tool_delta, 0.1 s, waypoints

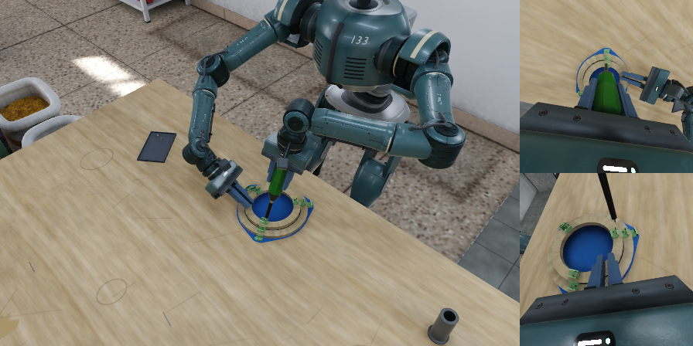R -66 949 809, 67 64 -38, -49 0 -87, 7. L 21 795 747, -22 97 -2, -85 -19 49, 33. Base. Camera 1759, -2 72 70, 100 3 0

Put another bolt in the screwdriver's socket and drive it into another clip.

R501500499499501500501 L496501503501499500467 B500500500
